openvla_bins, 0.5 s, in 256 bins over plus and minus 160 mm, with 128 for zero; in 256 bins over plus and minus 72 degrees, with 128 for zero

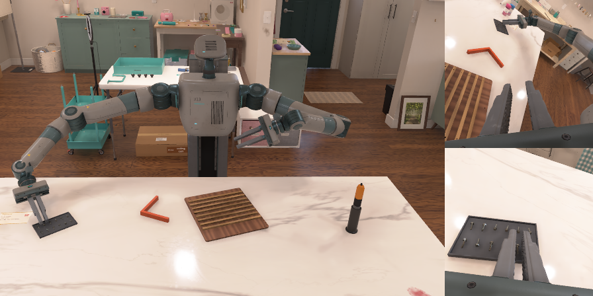R -713 285 1575, 53 75 -40, -79 26 -56, 10. L 68 -24 1705, -92 37 15, -31 -90 31, 24. Base. Camera 1775, 3 -89 -45

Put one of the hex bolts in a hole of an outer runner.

143 142 115 128 127 128 20 128 128 128 128 128 128 49 128 128 128
